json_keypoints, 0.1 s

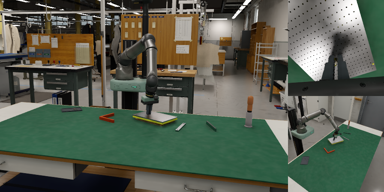R 478 313 48, -16 -12 -98, 66 -75 -1, 6. Base. Camera 2292 728 532, -95 -24 -20, -24 97 1
{"arm": {"points": [497.7, 328.0, 165.3, 469.8, 322.9, 48.0, 487.0, 303.4, 47.6]}, "base": [0.0, 0.0, 0.000]}

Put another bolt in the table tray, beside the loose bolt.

{"arm": {"points": [497.5, 328.1, 164.6, 471.6, 320.7, 47.2, 485.0, 305.6, 46.9]}}
